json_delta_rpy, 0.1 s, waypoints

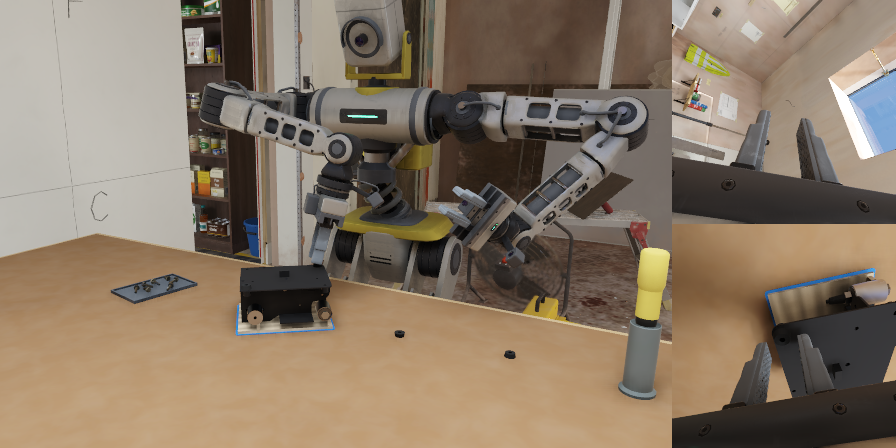R 370 36 102, 16 -20 -97, 77 64 0, 28. L 361 301 230, 87 -28 41, -20 54 81, 28. Base. Camera 1280 602 418, -84 -48 -23, -50 87 0

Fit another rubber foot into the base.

{"right": {"position": {"x": 5.0, "y": -8.7, "z": 60.0}, "rotation": {"roll": 14.0, "pitch": -4.3, "yaw": 12.2}}, "left": {"position": {"x": 41.0, "y": -11.1, "z": -50.0}, "rotation": {"roll": -14.6, "pitch": 22.4, "yaw": 0.2}}, "base": {"forward": -0.1, "left": 0.0, "turn_left": 0.0}}
